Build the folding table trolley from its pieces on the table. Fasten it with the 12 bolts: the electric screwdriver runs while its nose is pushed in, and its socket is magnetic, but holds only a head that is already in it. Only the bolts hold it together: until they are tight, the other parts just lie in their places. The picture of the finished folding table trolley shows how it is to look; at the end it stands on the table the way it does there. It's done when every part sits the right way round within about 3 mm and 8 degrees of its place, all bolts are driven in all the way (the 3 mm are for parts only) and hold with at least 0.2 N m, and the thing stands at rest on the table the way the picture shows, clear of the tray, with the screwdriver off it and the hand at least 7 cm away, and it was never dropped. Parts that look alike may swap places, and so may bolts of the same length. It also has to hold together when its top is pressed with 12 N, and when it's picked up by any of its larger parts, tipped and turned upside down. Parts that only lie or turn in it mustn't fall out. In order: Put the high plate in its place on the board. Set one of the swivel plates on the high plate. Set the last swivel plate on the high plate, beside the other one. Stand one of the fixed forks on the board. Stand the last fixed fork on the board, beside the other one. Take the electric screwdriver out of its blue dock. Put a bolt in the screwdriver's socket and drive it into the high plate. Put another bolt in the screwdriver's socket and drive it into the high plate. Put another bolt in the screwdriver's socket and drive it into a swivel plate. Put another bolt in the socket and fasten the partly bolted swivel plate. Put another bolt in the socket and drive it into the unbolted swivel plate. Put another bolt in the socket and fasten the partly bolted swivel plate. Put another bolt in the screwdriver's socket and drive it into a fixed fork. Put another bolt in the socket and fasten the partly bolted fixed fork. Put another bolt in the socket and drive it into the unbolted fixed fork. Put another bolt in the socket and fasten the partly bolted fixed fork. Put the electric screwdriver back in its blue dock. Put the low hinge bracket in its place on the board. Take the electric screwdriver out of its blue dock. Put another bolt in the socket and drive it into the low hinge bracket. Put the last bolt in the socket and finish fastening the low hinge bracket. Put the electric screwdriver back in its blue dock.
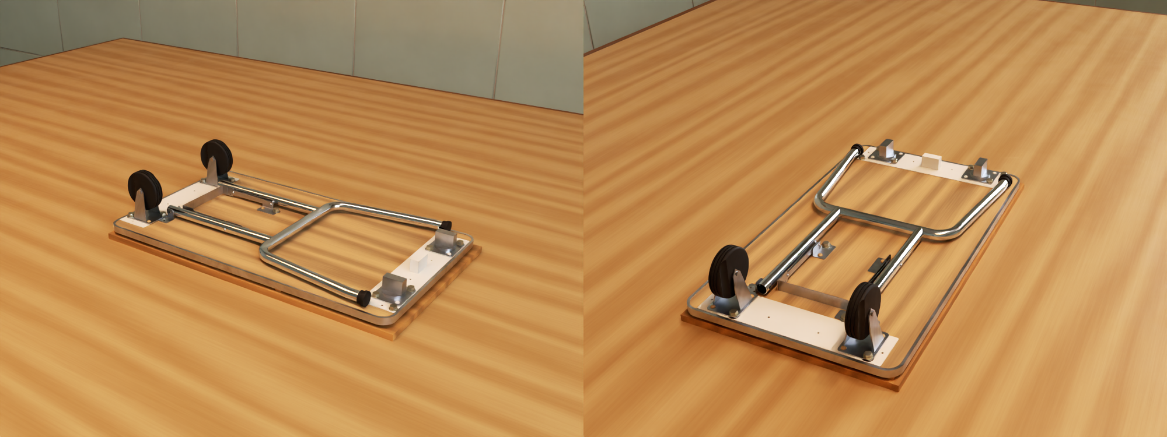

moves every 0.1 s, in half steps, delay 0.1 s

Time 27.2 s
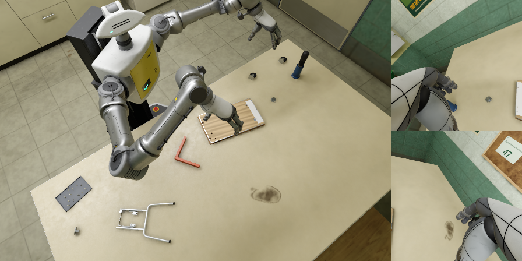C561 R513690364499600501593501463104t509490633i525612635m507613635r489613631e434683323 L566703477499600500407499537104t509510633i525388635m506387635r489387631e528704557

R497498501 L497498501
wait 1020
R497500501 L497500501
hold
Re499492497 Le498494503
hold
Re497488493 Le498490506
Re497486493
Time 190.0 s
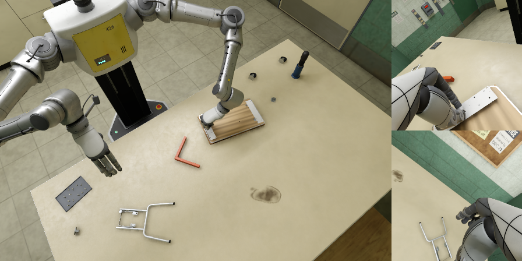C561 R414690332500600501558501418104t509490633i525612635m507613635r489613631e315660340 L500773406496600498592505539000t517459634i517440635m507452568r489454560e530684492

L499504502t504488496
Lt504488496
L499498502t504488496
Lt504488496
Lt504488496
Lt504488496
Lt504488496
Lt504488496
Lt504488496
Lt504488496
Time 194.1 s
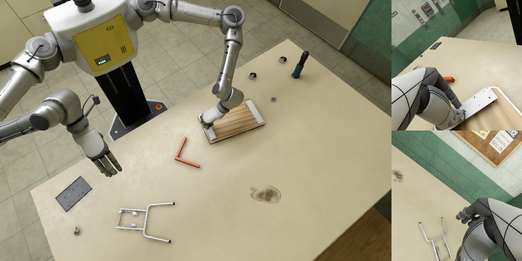C561 R414690332500600501558501418104t509490633i525612635m507613635r489613631e315660340 L500772406496600498592505539000t517459634i517440635m507452568r489454560e530683492

Lt504488496
Lt504488496
Lt504488496
Lt504488496
Lt504488496
Lt504488496
Lt504488496
Lt504488496
Lt504488496
Lt504488496
Lt504488496
Lt504488496
Lt504488496
Lt504488496
Lt503488496
Lt503488496
Lt503488496
Lt503488496
Lt503488496
Lt503488496
Lt503488496
Lt503488496
Lt503488496
Lt503488496
Lt503488496
Lt503488496
Lt503488496
Lt503488496
Lt503488496
L499498502500504500500t503488496
L499500502501506498500t503488496
Lt503488496
L497502501t503488496
Lt503488496
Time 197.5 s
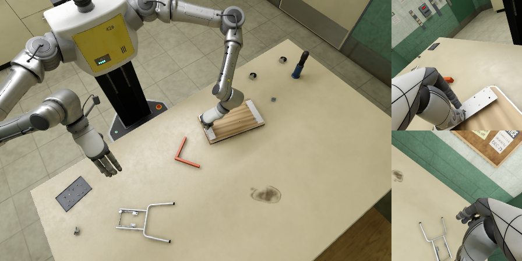C561 R414690332500600501558501418104t509490633i525612635m507613635r489613631e315660340 L500772406496600498593504537000t517459634i517440635m507452568r489454560e530684491

Lt503488496
Lt503488496
Lt503488496
L499500502t503488496
Lt503488496
L498498503t503488496
Lt503488496
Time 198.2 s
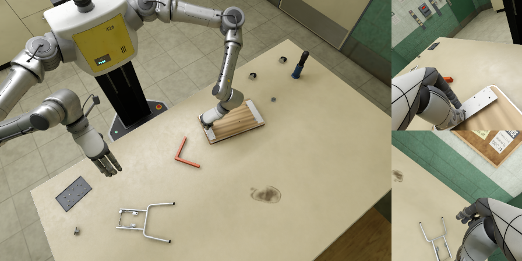C561 R414690332500600501558501418104t509490633i525612635m507613635r489613631e315660340 L500773406496600498593504537000t517459634i517440635m507452568r489454560e529684491

L498498499t503488496
L498500499t503488496
Lt503488496
L499502502t503488496
L499502502t503488496
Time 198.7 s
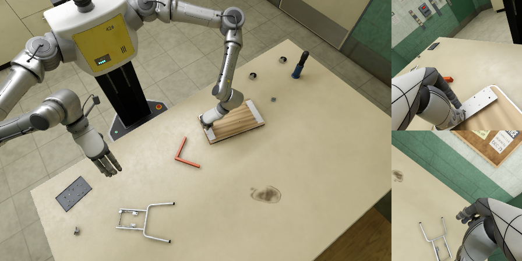C561 R414690332500600501558501418104t509490633i525612635m507613635r489613631e315660340 L500773406496600498593504537000t517459634i517440635m507452568r489454560e529684491

L499502502t503488496
L499502502t503488496
Lt503488496
Lt503488496
Lt503488496
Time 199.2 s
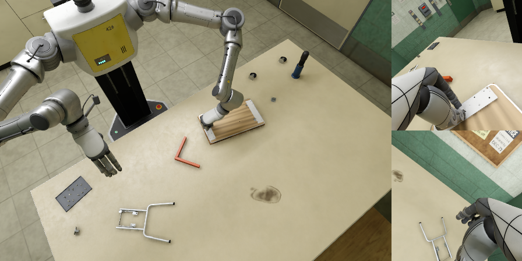C561 R414690332500600501558501418104t509490633i525612635m507613635r489613631e315660340 L500774406496600498593504537000t517459634i517440635m507452568r489454560e529685491

Lt503488496
Lt503488496
L498498503t503488496
Lt503488496
L499500502500498500500t503488496
Lt503488496
L501498503t503488496
Lt503488496
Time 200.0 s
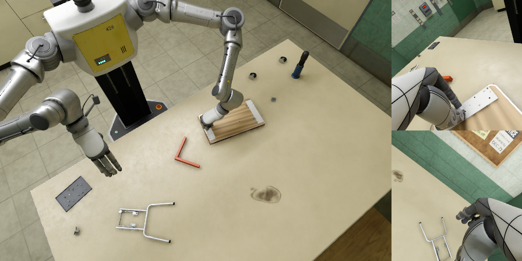C561 R414690332500600501558501418104t509490633i525612635m507613635r489613631e315660340 L500774406496600498593504537000t517459634i517440635m507452568r489454560e529685491

L497500501t503488496
L497500501500502500500t503489496
L501498503t503488496
L499498502t503488496
L497498501t503488496
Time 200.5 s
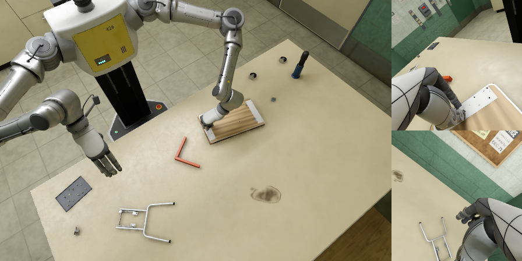C561 R414690332500600501558501418104t509490633i525612635m507613635r489613631e315660340 L500774406496600498593504537000t517459634i517440635m507452568r489454560e529685491

L497498501t503488496
Lt503488496
Lt503488496
Lt503488496
Lt503488496
Lt503488496
Lt503488496
Lt503488496
Lt503488496
Lt503488496
Lt503488496
Lt503488496
Lt503488496
Lt503488496
Lt503488496
Lt503488496
Lt503488496
Lt503488496
Lt503488496
Lt503488496
Lt503488496
Lt503488496
Lt503488496
Lt503488496
Lt503488496
Lt503488496
Lt503488496
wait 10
Lt502491497i501509497
Lt501497499i501503499
Lt500501500i500499500
L499500502
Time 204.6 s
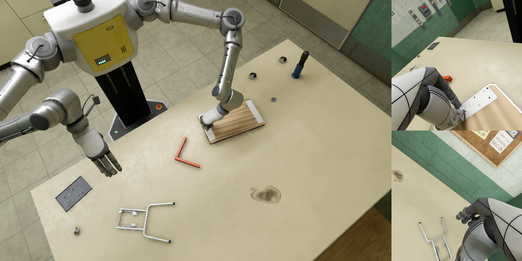C561 R414690332500600501558501418104t509490633i525612635m507613635r489613631e315660340 L500774406496600498593504537000t517459634i517440635m507452568r489454560e529685491

Lt500501500i500499500
hold
Lt500502500i500498500
Lt500502500
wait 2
Lt500501500m500501503r500501503
Lt500501500i499499500m500500505r500502506
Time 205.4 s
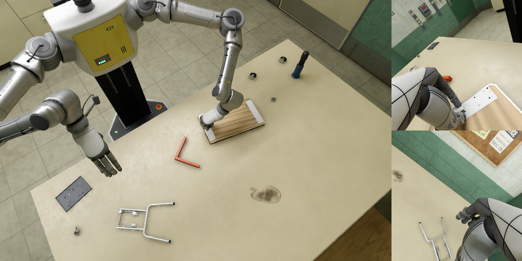C561 R414690332500600501558501418104t509490633i525612635m507613635r489613631e315660340 L500775406496600498593504537003t516463634i518436635m507452568r489454560e529685491

L499496502t500501500m500503506r500503507
L499494502t500501500i500499500m499501507r500502507
L499490502i500499500m499499505
L499486502m500499504r500500503
L499480502
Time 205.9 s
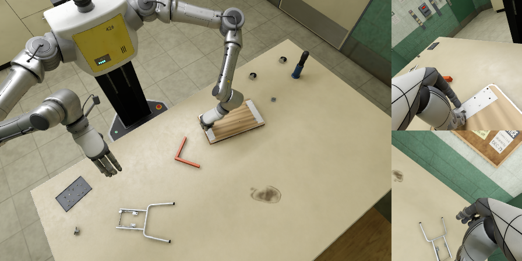C561 R414690332500600501558501418104t509490633i525612635m507613635r489613631e315660340 L500774406496600499593504537004t516464634i517435635m507454576r489457569e529685491

L500474500m500500502r500500501
L500474500m500500502
L499482502
hold
hold
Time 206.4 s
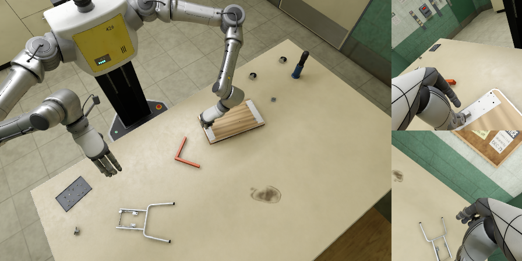C561 R414690332500600501558501418104t509490633i525612635m507613635r489613631e315660340 L500768406496600498593504537004t516464634i517434635m507453580r489457571e530682492

hold
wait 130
Ri498500500m499491500r500498500
Ri496500500m498468493r499474500
Ri493500500m499444471r499442481
Ri494500500m501449453r500437454
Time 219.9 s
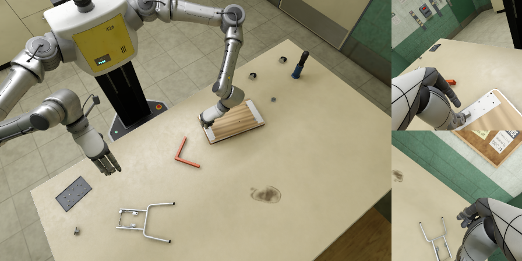C561 R414690332500600501558501418095t509490633i522612635m505590632r488596632e315660340 L500768406496600498593504537004t516464634i517434635m507453580r489457571e530682492

Rm502470455r501462446
Ri498501500r502487464
Rm500498490
Rr501500493
hold
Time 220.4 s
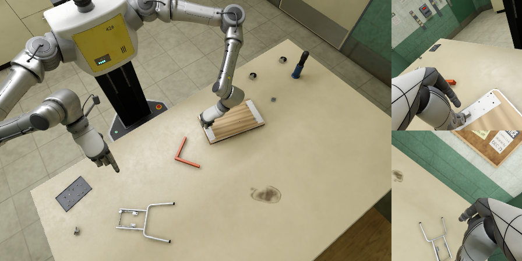C561 R414690332500600501558501418074t509490633i516611635m506547581r489542576e315660340 L500768406496600498593504537004t516464634i517434635m507453580r489457571e530682492

hold
hold
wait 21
R496502500t501504501i500498501 L499494502
R483514489t501507501i500494501 L501476503
R470530476500502500500t502510501i500491501 L502454504498498499500e504472505
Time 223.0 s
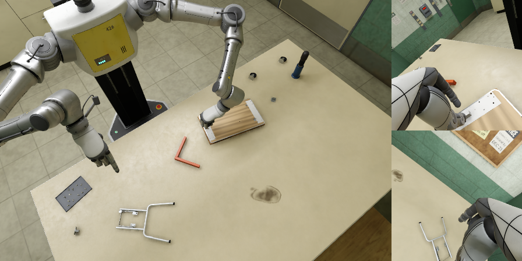C561 R413691332500600501558501419070t509492634i516609635m506548580r490544571e314660340 L500767406496600499593504537004t516464634i517434635m507453580r489457571e530682492

R456542465500506500500t502510500i500490500 L508436510498496499500
R447550457500510500500t502509500i500490500 L519424519501492498500
R442556449500514500500t502509500i500491500 L531424529503490499500
R441558448498516499500t502510500i500490500 L540428535503488499500
R441558451498516499500t502510500i500490500 L546434539501486498500e500452545
